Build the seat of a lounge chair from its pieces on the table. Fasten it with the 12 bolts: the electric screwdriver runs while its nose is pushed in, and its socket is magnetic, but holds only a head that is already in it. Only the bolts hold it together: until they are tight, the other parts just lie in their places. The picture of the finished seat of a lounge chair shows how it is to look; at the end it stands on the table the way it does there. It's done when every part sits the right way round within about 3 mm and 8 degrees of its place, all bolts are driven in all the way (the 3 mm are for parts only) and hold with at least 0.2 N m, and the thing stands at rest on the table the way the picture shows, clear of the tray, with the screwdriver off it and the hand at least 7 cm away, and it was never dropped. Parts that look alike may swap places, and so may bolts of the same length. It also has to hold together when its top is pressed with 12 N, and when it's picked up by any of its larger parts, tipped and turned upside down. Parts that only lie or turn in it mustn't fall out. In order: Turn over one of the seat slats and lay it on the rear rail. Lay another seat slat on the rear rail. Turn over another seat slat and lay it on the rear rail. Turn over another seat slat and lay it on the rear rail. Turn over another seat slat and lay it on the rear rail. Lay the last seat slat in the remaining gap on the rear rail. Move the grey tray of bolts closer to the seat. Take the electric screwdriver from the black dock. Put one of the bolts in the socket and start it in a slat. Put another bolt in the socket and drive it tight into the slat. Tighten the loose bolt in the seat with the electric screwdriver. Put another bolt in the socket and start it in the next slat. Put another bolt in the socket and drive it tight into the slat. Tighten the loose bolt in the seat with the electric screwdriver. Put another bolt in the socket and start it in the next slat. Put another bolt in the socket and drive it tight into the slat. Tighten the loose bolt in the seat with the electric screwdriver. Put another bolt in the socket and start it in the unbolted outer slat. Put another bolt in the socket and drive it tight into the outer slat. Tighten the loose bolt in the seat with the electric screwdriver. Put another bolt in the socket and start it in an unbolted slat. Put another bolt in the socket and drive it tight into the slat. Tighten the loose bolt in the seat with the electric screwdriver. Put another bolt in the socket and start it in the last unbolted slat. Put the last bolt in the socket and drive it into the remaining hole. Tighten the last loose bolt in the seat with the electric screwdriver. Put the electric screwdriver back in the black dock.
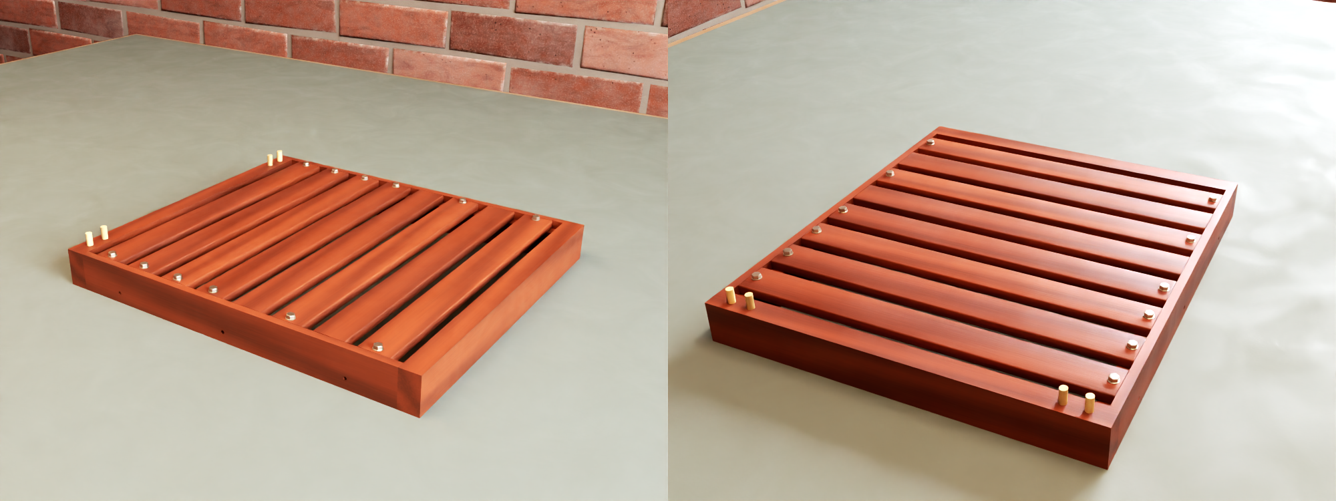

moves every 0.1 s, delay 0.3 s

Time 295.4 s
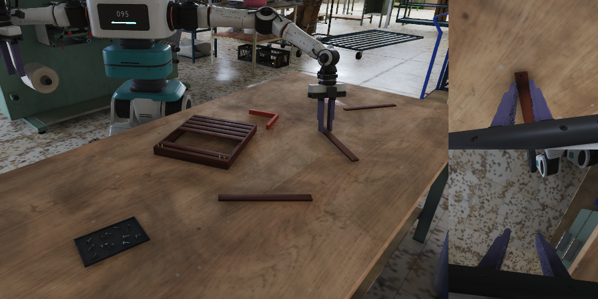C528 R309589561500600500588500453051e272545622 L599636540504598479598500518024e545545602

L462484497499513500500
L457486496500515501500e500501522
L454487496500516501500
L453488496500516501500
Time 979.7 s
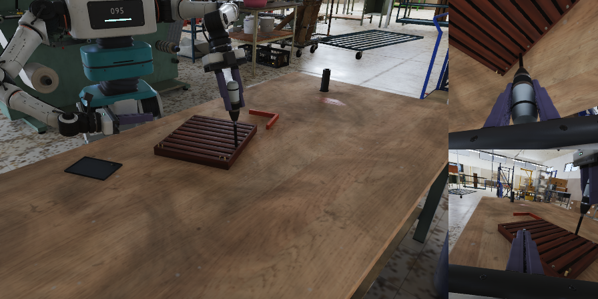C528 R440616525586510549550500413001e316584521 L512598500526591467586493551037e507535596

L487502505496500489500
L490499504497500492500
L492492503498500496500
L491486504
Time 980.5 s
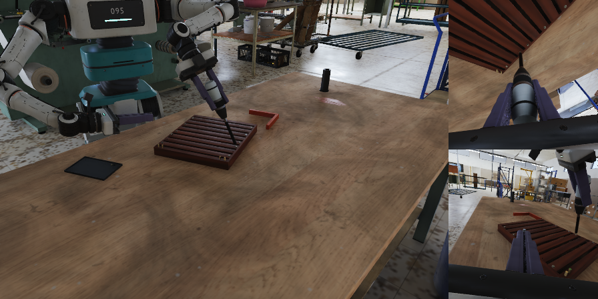C528 R440616525586510549550500413001e317584521 L500597505551575458581474553037e506533595

L462483514504500510500
L458490516505500511500
L457498517505500512500
L457505517505500512500
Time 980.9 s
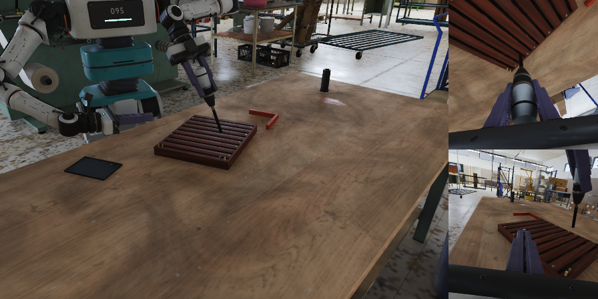C528 R440616525586510549550500413001e316584521 L490587509543581460584480551037e506528595

L461513515504500511500
L467518513504500510500
L475518510503500507500
L483515506502500505500
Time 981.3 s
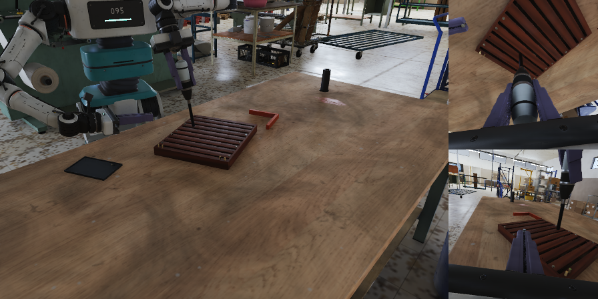C528 R440616525586510549550500413001e316584521 L471586516529590466586492550037e504527593

L491511503
L497506501
L499502501
hold
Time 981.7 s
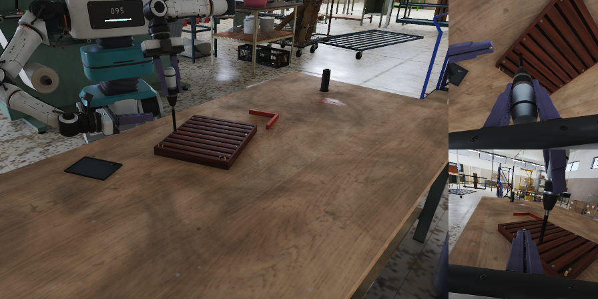C528 R440616525586510549550500413001e316584521 L460594520518594470587499550037e503531591

L500499500
hold
hold
hold
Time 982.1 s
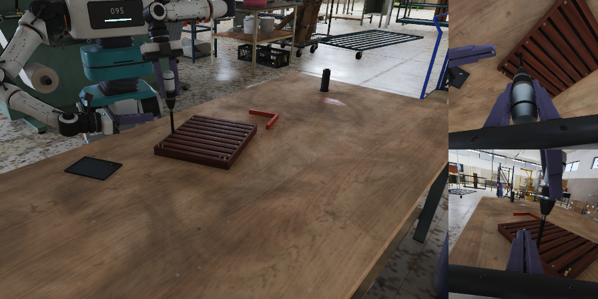C528 R440616525586510549550500413001e316584521 L459596520518594471587499550037e503532590

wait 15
L499499501
L498498503
L496498504
L496498504
L497500503
hold
L499501501
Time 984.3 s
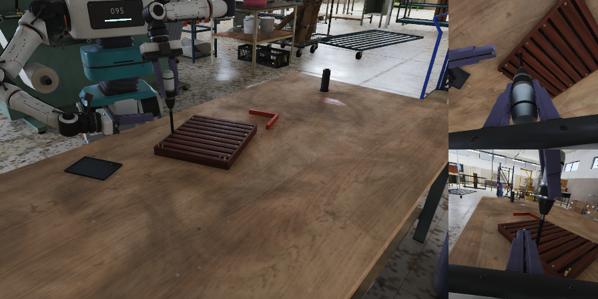C528 R440616525586510549550500413001e316584521 L459596521518594470587499550037e503532590

hold
L500501500
L500501500
L500501500
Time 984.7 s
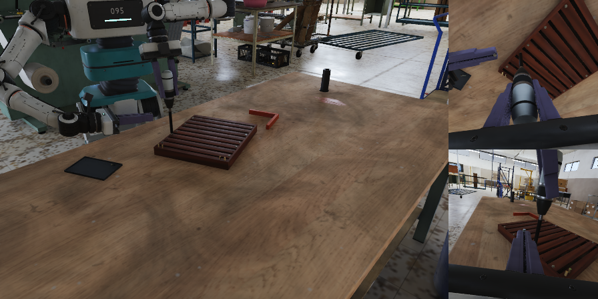C528 R440616525586510549550500413001e316584521 L458596522518594471587499550037e503533590

L500501500
L500502500
L500503500
L500505500
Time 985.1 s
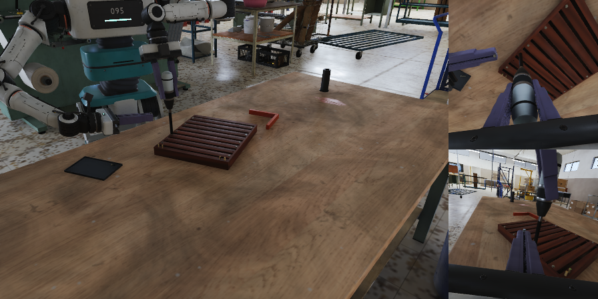C528 R440616525586510549550500413001e316584521 L457597522518594471587499550037e503533590

L500505500
L500505500
hold
L500503500
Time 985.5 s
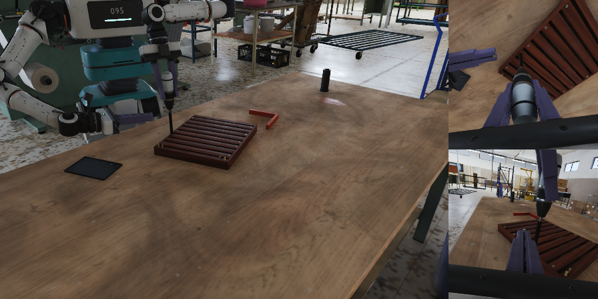C528 R440616525586510549550500413001e317584521 L457597522518594471587499550037e503533590

L500501500
L500499500
L500498500
hold
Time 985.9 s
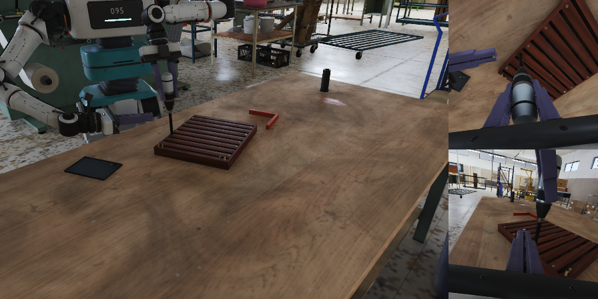C528 R440616525586510549550500413001e317584521 L457598522518594471587499550037e503533590

hold
hold
hold
hold
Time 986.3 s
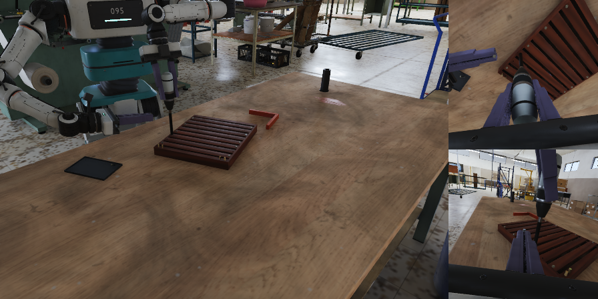C528 R440616525586510549550500413001e317584521 L458597522518594471587499550037e503533590

hold
hold
hold
hold
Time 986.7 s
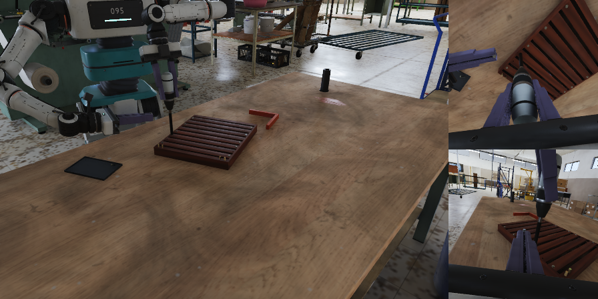C528 R440616525586510549550500413001e316584521 L458597522518594471587499550037e503533590

hold
hold
L500500500
L500502500
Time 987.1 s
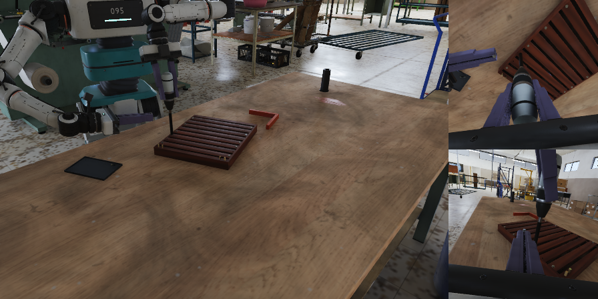C528 R440616525586510549550500413001e316584521 L458597522518594471587499550037e503533590

L500504500
L499506500
L499506500
L500506500
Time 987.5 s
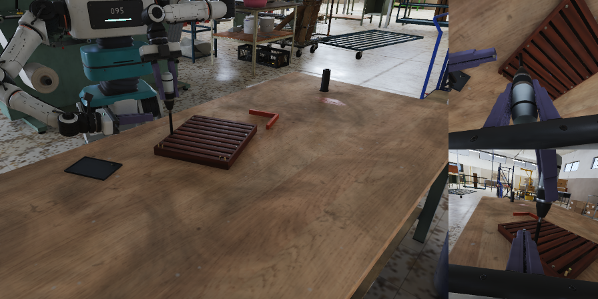C528 R440616525586510549550500413001e316584521 L458597522518594471587499550037e503533590

hold
hold
L500505500
hold
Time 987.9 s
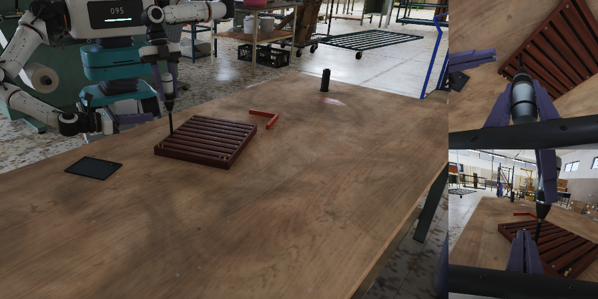C528 R440616525586510549550500413001e317584521 L457598522518594471587499550037e503534590

hold
L500505500
hold
hold
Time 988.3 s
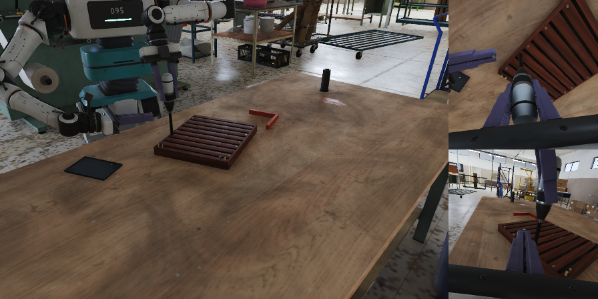C528 R440616525586510549550500413001e317584521 L457599522518594471587499550037e503534590

L500505500
hold
L500505500
hold
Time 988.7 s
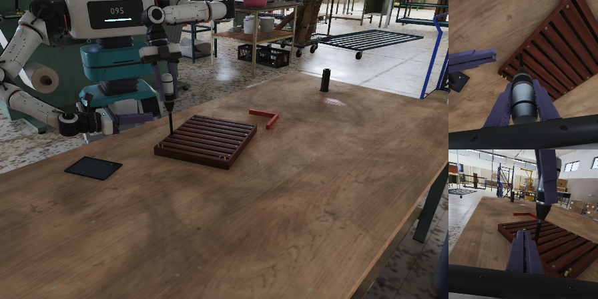C528 R440616525586510549550500413001e317584521 L457599522518594471587499550037e503534590

L500505500
hold
L500505500
hold
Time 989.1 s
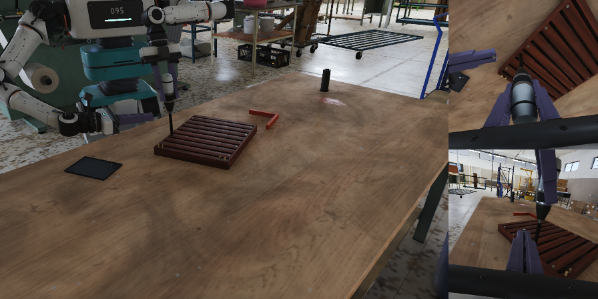C528 R440616525586510549550500413001e317584521 L457599522518594471587499550037e503534590

L500505500
hold
hold
hold
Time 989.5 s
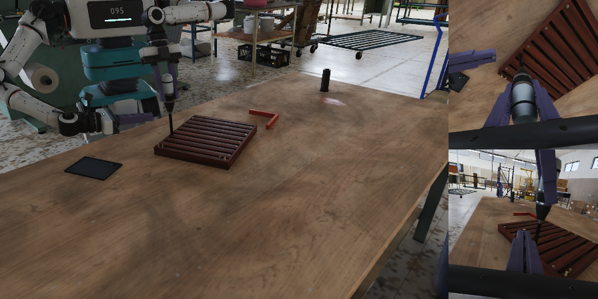C528 R440616525586510549550500413001e317584521 L457599522518594471587499550037e503534590

hold
hold
hold
hold
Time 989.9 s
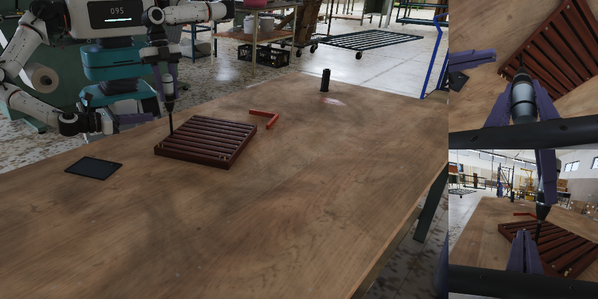C528 R440616525586510549550500413001e316584521 L458599522518594471586499551037e503534590

hold
hold
hold
hold
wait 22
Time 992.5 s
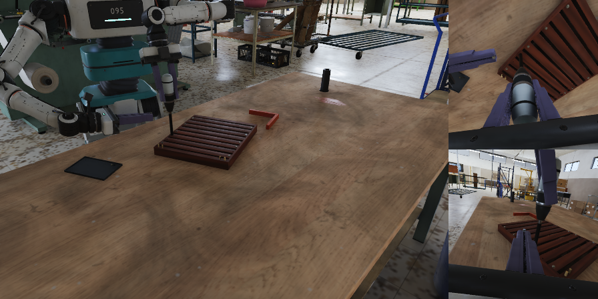C528 R440616525586510549550500413001e316584521 L458599522518594471587499550037e503534590

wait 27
L500504500
L500503500
L499502500499500500500
L497501501499500498500
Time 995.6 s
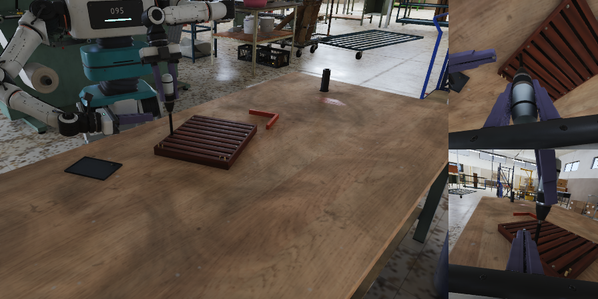C528 R440616525586510549550500413001e316584521 L458599522518594471587499550037e503534590

L493500501499500495500
L489499501498500492500
L484500502498500489500
L481502503497500486500
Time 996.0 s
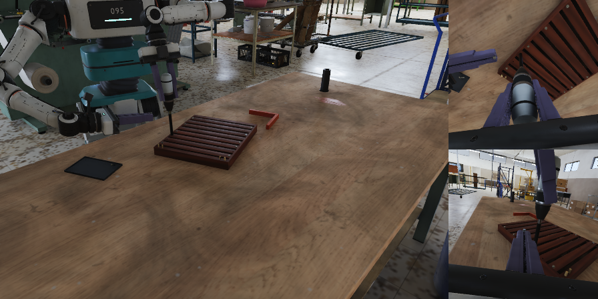C528 R440616525586510549550500413001e316584521 L457598522519594470586498550037e502534589

L479503503497500485500
L480503503497501485500e462492475
L483502502498501488500e465488481
L487499502498500492500
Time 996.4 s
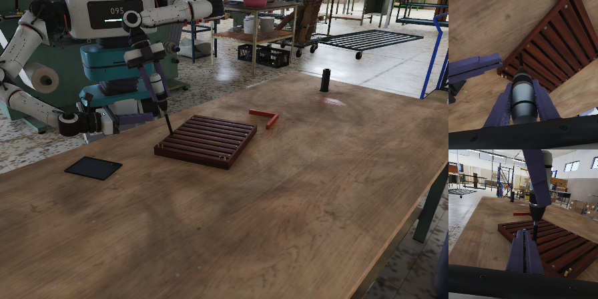C528 R440616525586510549550500413001e316584521 L450599523539586467584482551037e492531580

R500500500 L491493501499500496500e482488493
L495488501e490483499
L497481501500501503500e500477505
L498475502501501507500
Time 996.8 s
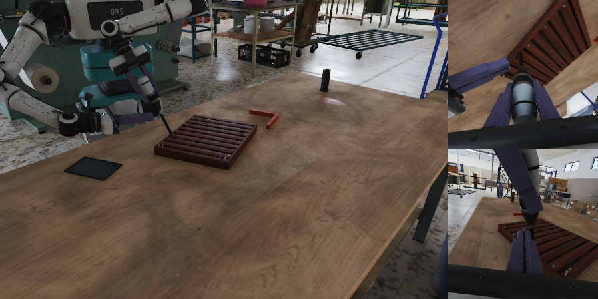C528 R440616525586510549550500413001e316585521 L443600524552578466580469551037e477527571

L499468501502500512500
L500466501502500517500
L501466500502500518500
L501470500503500517500
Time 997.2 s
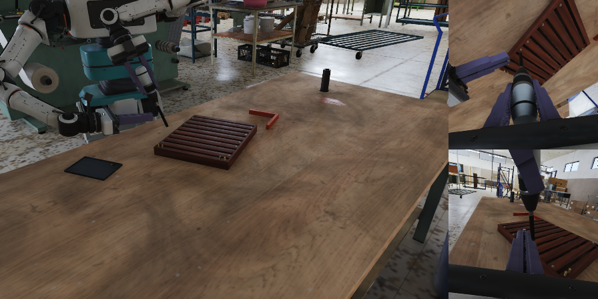C528 R440616525586510549550500413001e317584521 L442590525547581465582474550037e477519573

L501478499502500513500
L501486500502500509500
L501493501501500505500
L500498500500499503500
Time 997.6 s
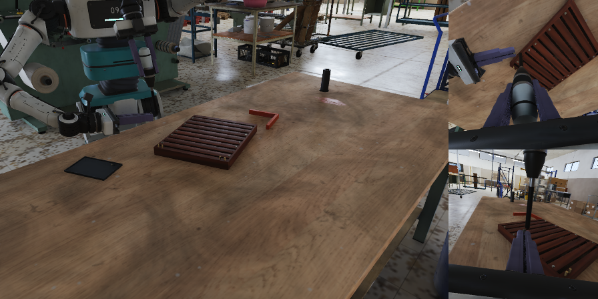C528 R440616525586510549550500413001e317584521 L442578525526591468586492550037e490516582

hold
L500500500500500500500
hold
hold
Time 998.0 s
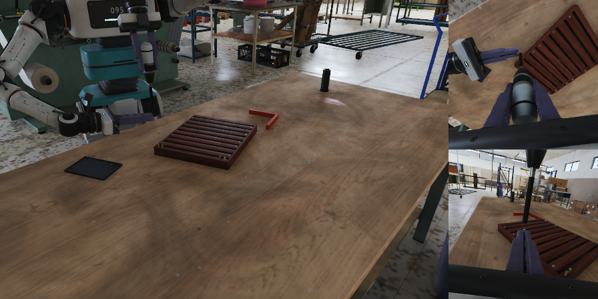C528 R440616525586510549550500413001e317584521 L442575524517594470586500550037e494517585

hold
hold
L499499500
hold
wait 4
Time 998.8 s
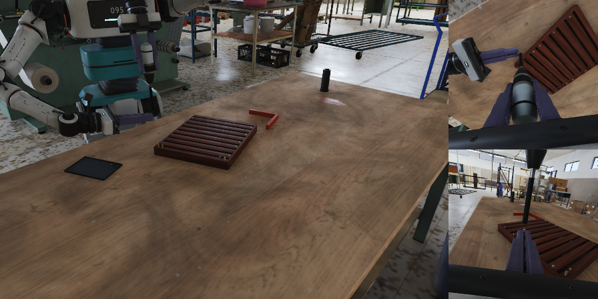C528 R440616525586510549550500413001e317584521 L442575524517594470587500550037e494517585

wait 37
L498500499
L497502498
L496504498
L496504498
L497504499
L499504500
L500505501
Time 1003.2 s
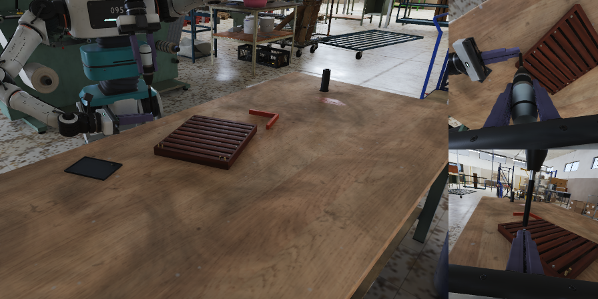C528 R440616525586510549550500413001e317584521 L441576524517594470587500550037e493517584

L500506501
L500506501
L500507501
hold
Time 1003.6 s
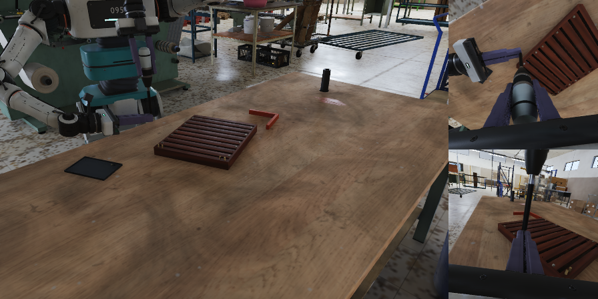C528 R440617525586511549550500413001e317584521 L440578523517594470587500550037e493518583

L500504500
L500502500
L499500500
L499498500
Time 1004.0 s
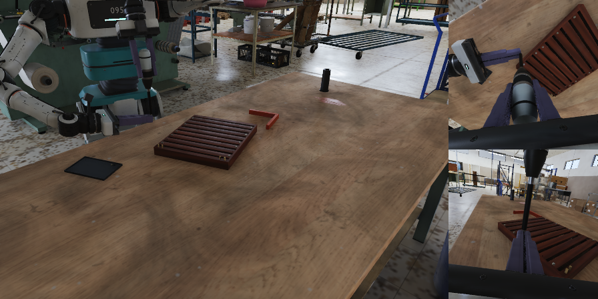C528 R440617525586512549549500413001e317584521 L441579523517594470586500550037e493519583

L499498501
hold
hold
R500499500 L500501500
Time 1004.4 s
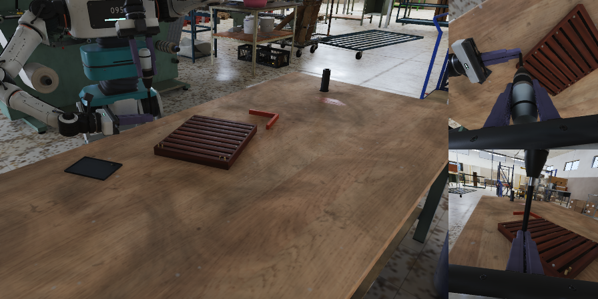C528 R440616525586511549550500413001e317584521 L441578523518594470586500550037e492518583

hold
hold
hold
hold
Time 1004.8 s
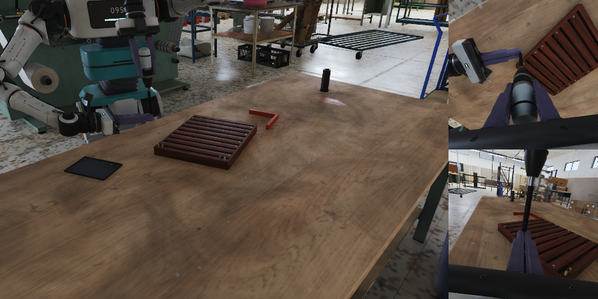C528 R440616525586511549550500413000e317584521 L441578523518594470587500550037e493518583

hold
hold
hold
hold
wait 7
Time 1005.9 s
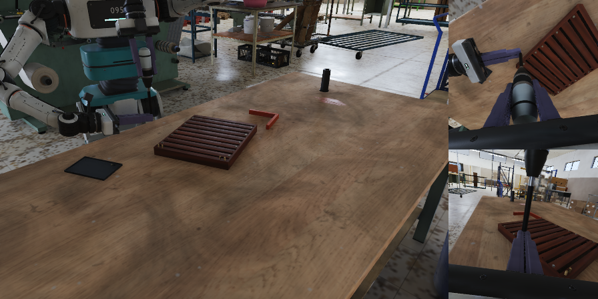C528 R440616525586511549550500413000e317584521 L441578523518594470587500550037e493518583

hold
hold
R500499500500500499522
hold
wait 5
